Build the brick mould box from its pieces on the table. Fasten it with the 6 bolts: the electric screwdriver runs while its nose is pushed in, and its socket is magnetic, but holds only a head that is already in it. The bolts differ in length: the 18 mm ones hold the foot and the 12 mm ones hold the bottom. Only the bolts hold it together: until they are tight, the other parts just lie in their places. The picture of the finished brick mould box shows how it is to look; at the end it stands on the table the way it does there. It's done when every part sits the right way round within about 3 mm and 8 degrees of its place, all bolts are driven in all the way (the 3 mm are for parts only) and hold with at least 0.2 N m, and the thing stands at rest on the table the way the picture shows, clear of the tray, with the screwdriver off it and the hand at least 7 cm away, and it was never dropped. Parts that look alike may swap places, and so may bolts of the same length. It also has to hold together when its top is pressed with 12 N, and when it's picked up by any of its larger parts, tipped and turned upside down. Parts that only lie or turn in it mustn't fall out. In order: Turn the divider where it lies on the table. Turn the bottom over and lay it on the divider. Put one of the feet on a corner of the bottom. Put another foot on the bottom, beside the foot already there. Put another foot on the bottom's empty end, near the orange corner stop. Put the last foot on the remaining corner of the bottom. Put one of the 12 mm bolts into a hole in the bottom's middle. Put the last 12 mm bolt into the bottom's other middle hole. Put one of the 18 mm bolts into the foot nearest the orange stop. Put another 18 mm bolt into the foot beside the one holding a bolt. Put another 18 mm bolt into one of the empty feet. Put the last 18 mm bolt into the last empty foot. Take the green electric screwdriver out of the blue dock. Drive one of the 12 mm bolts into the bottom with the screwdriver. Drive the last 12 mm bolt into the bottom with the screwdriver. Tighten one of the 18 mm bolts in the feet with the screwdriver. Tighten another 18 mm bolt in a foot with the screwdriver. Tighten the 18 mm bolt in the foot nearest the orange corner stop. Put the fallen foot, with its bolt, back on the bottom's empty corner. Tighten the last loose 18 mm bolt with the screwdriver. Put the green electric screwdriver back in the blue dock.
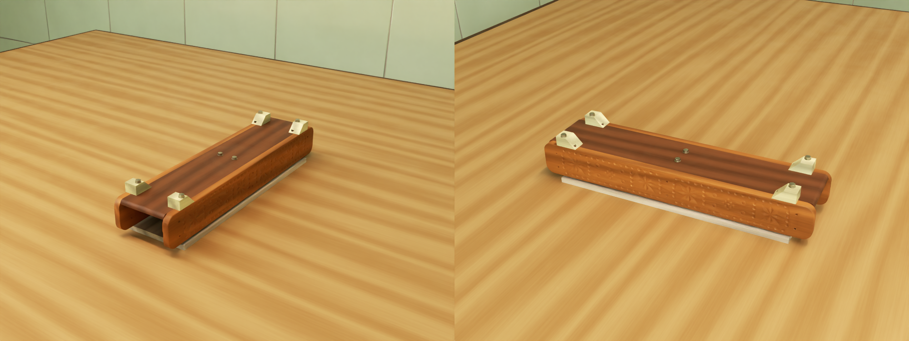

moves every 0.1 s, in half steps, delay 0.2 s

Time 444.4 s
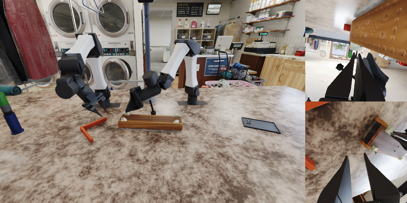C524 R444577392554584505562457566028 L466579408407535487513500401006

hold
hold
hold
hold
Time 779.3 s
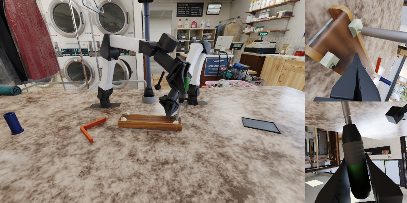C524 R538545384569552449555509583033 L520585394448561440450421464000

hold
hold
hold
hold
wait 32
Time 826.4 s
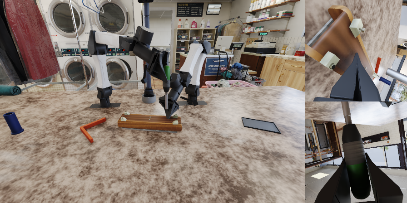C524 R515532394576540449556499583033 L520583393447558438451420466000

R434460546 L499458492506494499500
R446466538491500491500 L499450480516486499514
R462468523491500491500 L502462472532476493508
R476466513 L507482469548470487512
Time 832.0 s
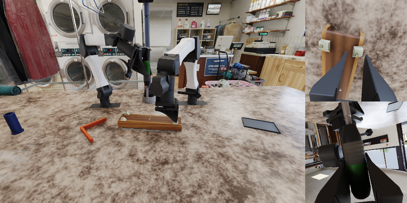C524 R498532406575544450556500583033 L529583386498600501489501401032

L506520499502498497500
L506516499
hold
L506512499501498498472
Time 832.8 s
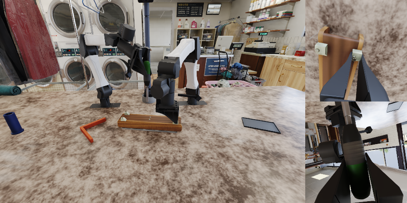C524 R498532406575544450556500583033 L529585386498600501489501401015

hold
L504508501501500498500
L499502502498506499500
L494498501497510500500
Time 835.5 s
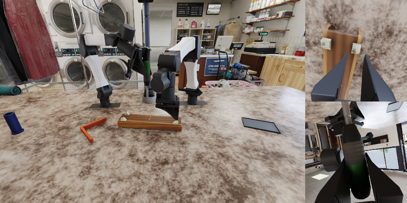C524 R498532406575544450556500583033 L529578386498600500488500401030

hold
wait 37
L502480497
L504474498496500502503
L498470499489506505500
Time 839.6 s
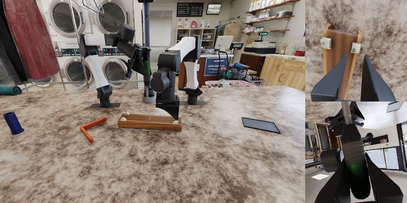C524 R498532406575544450556500583033 L529578385498600500488500401030

L487468501477518508488
L484474506462530513500
L481488513450540516487
L479496517443542519500
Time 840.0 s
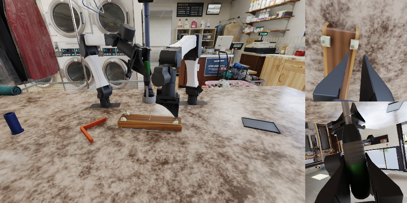C524 R498532406575544450556500583033 L528574385493599488479487403021

L479500517440544519495
R512454489487500491500 L479500520442544520500
R524446483485498497500 L478500521442544520493
R542438468481498506500 L481500521445542520500
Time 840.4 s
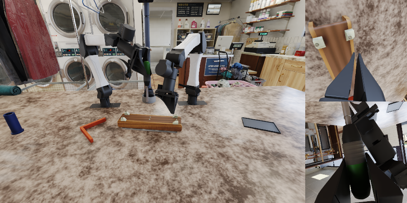C524 R498532406575544450556500583033 L524574388475589461461454420006

R560434456479498512500 L482500519449538518500
R575442445479498517500 L486504517458532515500
R588454437479498520500 L489514516466524510500
R602466434480498511500 L494524513479516505500
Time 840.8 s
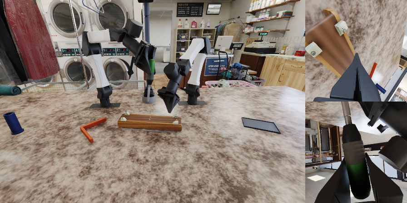C524 R504529401569551449554512584033 L520574391454568443452427452000

R614478438486500495500 L496532509
R617488448493500483500 L495526507497506500500
R616496459497500473500
R602500469498500472500 L498512503
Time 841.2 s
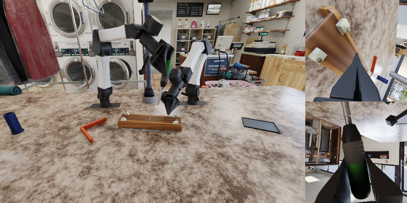C524 R521531391564555447551521583033 L520578393447559439452420465000

R585506476499500473500
R561498479500500476500
R543484476497502476500
R532476478
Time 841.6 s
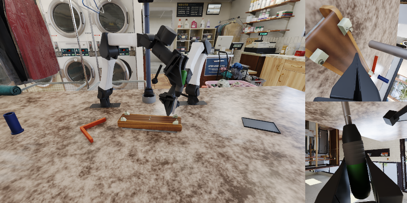C524 R535540386567554449553513584033 L519579393446559440451420465000

R524478480494502481500
R514472483493502483500
R506456487491502482500
R506444492491502482500
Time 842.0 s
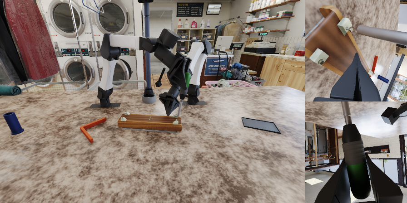C524 R539542385569551449554510583033 L519579393446559440451420465000

hold
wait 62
L500510503
L500518503500500500500
L500524503500498500500
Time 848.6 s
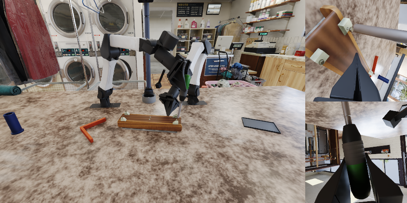C524 R538543384569551449555510583033 L519579393446559440451420465000

L503528500
L507536507505498496500
L515554520514500490500
L526570533522498486500
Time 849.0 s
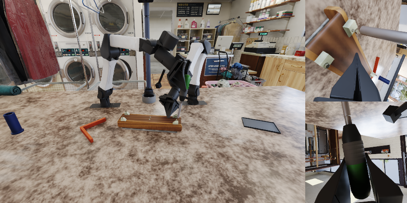C524 R538543385569551449555510583033 L520583393447559439451420465000

L538598551534498480500
L550618564543498474500
L559632576549498468500
L565638582551498465500
L565636582
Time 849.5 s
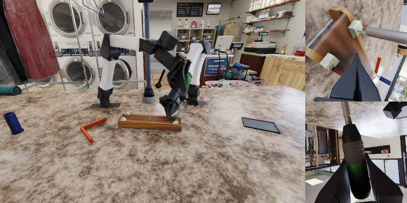C524 R538543385569551449555510583033 L520585393447560440451421464000

hold
hold
hold
hold
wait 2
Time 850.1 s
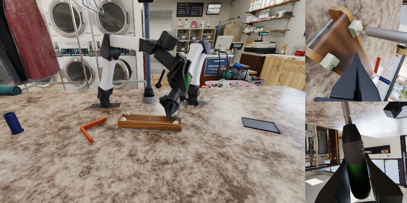C524 R538543384569551449555510583033 L520585394447560440451421464000

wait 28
L565634582
hold
hold
hold
hold
hold
hold
hold
hold
hold
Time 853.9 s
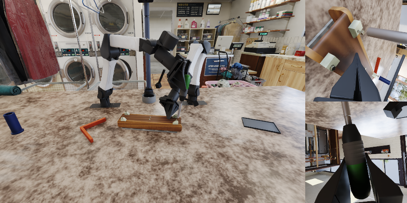C524 R538543385569551449555510583033 L520585393447560440451420464000

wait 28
R507446493
R509472491494502488500
R510488490496502492500
R509480487
R510478485
R509480484494502491500
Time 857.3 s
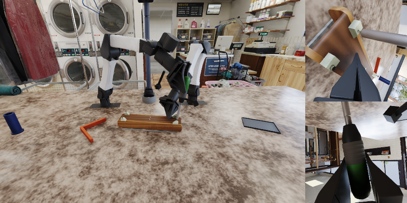C524 R538545385568553449555510583033 L520585393447560440451420464000

hold
R506480487
hold
R506482487
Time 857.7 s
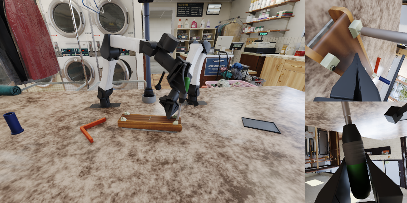C524 R538545384568552449555510583033 L520585393447560440451420464000

R506484487496502492500
R505488489496502495500
R502488490
R497482493
R495478494497502493500
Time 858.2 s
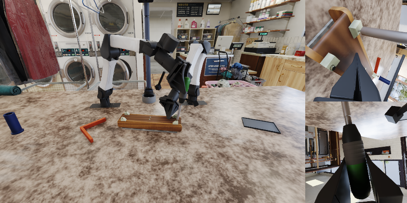C524 R538545384568552449555510583033 L520585393447560440451420464000

R492478494
R492478494
R492478494
R493476495
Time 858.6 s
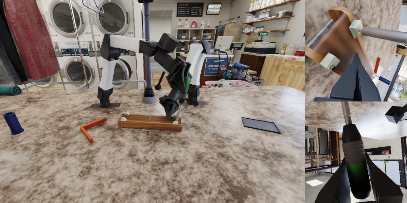C524 R537545384568552449555510583033 L520585393447560440451420464000

R494476498
R493476500
hold
R494476501498502496500
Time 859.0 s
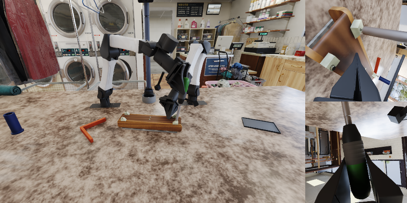C524 R537545383568552448555510583033 L520585393447560440451420464000

hold
R494474498
hold
hold
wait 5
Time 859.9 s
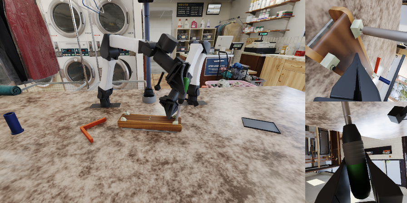C524 R537545383568552448556510583033 L520585393447560440451420464000

hold
hold
hold
hold
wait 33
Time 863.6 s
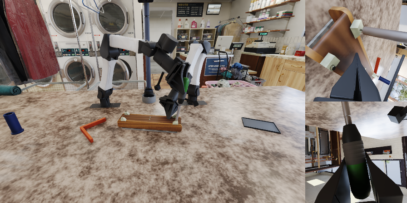C524 R537545383568552448556510583033 L520585393447559440451420464000

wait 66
R496472499
R503462495494500491500
R511448491490500486500 L564636583554498465500
R514446490490500483500
R512446489
hold
hold
hold
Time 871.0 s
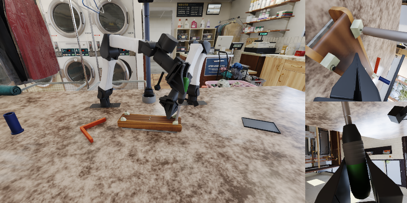C524 R537545383568552448556510583033 L520585393447559440451420464000

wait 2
R510444490489500480500
R494434488491500467500
R476426488492500453500
R474416492493500458500
R489408495
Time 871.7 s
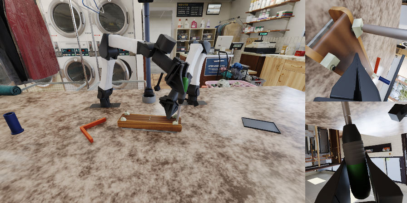C524 R535545383571548448556506583033 L520585393447559440451420464000

R505406496487498476500
R506412495
hold
hold
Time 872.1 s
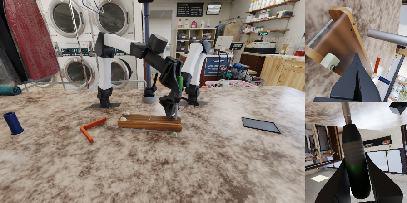C524 R532543382574544449556501583033 L520585393447559440451420464000

hold
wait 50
R509418494
hold
hold
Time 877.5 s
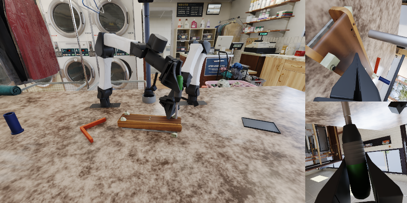C524 R532543382574544449556501583033 L520585393447559440451420464000

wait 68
R507416493 L562630580550498467500
R501404491488502479500 L547608565541498473500
R491394496488504482500 L537586548532498478500
R470392508490508483500 L529562532523498484500
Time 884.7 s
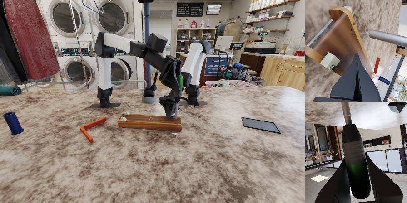C524 R532542382574544449556501583033 L520584393446559439452420465000

R448396522491512482500 L517538517516500491500
R427400532489516478500 L504510508507500497500
R410418538490518476500 L498488499499500502500
R402444539492518477500 L500478497
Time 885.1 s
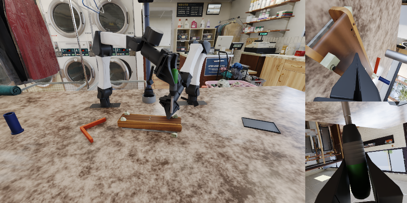C524 R525535386572544446560500580033 L520584393446558439452419465000

R400466538492516480500 L497470498503498502500
R396480530494514484500 L489456495510490507500
R394482523496514485500 L481452489519480511500
R391474519493514485500 L471466492535468512500
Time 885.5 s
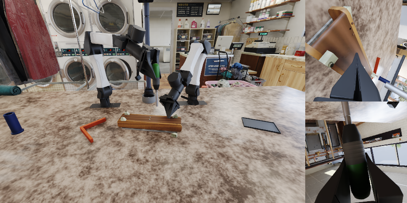C524 R503534395568542439568496573033 L520580393448560439454420462000

R393464518491510484500 L463486496547458513500
R394460516490508483500 L460502501552450512500
R395462514487506484500 L461508507551448511500
R396464516486504485500 L457506509548446512500
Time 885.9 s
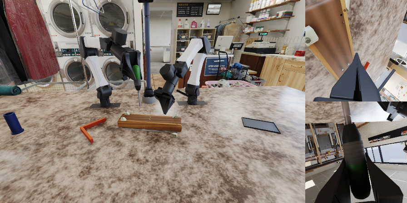C524 R481535399564541435573494568033 L513576391456571445474431432000

R410466513483500486500 L454504510547446513500
R441478508483498486500 L449502511547448513500
R472492502482498487500 L452500510548448512500
R495500497485498490500 L455502508550446513500
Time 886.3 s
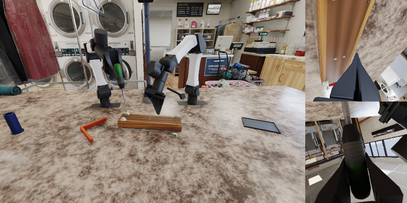C524 R463535402564536432575492566033 L505577393466583456507455411000

R509496494487498491500 L461502507550444513500
R514486490 L463504508550446513500
R514478490485498490500 L464502506550444513500
R512472489 L461500507550444513500
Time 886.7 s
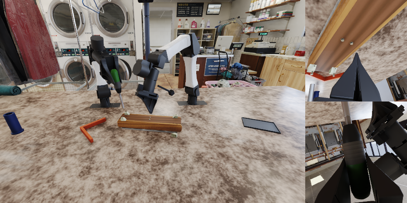C524 R462542403564537433575490565033 L497577394471592472541486410000

R511468491 L458498507550444513500
R511464491 L458498507551446514500
L461502504549448514500
L464506502545452512500
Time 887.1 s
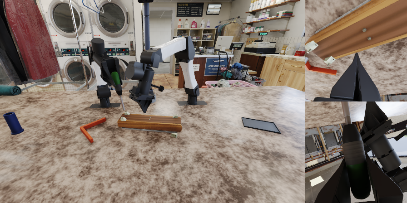C524 R462544403564537433575490566033 L489576396469595491570517431000

L466510500542456510500
L468518497536462508500
L475526494527472507500
L488532496519480504500
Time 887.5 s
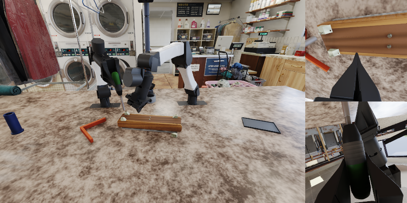C524 R462544403564537433575490566033 L483576396463593504583535456000

L494532498512488501500
L498526499
hold
hold
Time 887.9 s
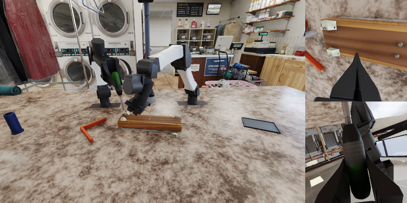C524 R462544403564537433575490566033 L481580396460591509586541469000

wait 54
L502516501506498499500
hold
hold
hold
hold
hold
hold
hold
hold
hold
hold
hold
hold
hold
hold
hold
hold
hold
hold
hold
hold
R510460490 L500518503
R510462492485498490500 L495522507504500501500
R511464495487498491500 L491526509504502501500
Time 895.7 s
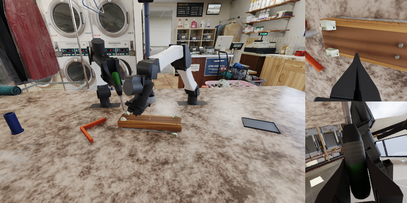C524 R463544403564537433575490566033 L481580396460591509586541469000

R511466495 L494528508
R511468495489496492500 L497532508504500498500
R511466491 L501540508505500493500
R514464490 L507546507502500490500
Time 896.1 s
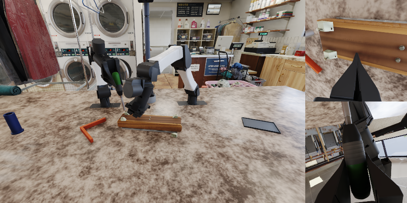C524 R463544404565538433574490566033 L480583396459591509586542469000

R512458489486498492500 L513558506503502485500
R512452489 L520570507504502481500
L523578509503502478500
L526582508504502476500
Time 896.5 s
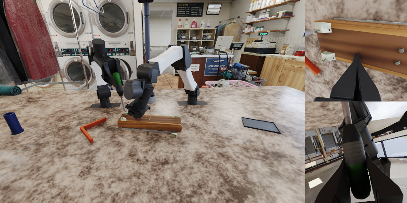C524 R463545404565538434574490567033 L480584397460591510586541469000

R508450489 L528584509
hold
hold
hold
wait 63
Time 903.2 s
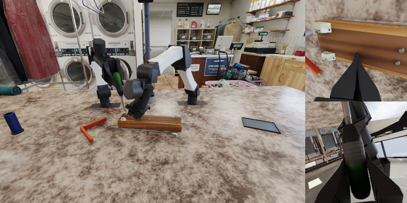C524 R464545404565538435573490567033 L481584397460591509586541469000

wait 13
R508452486
R509452484
R509454484487500491500
R509454484
R508454486
R508454486484500491500
R512456486486500492500
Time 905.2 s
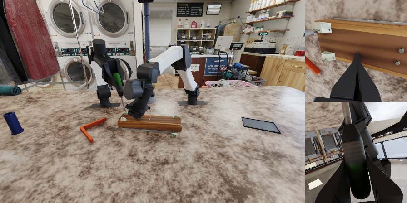C524 R464545403565540435574489567033 L481584397460591509586541469000

hold
R512456486487498491500
R512458489487498491500
R512462489489498492500
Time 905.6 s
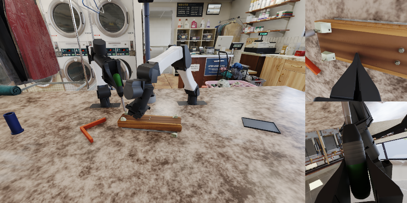C524 R464546403564540435574489566033 L480584397460591509586541469000

R511468491490498493500
R511474491492498494500
R510478492493498495500
R512480494495496497500
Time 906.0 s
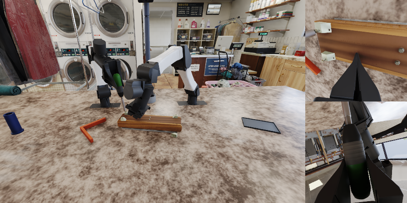C524 R464546403565541435574489567033 L480584397460591509586541469000

R512482494
R513482495
R512482496495496497500
R512482496
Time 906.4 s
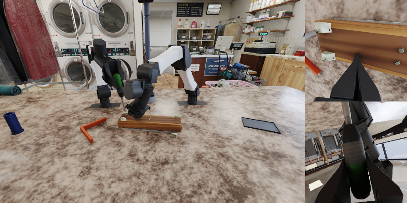C524 R465546403565541436573489567033 L480584397460591509586541469000

hold
hold
hold
hold
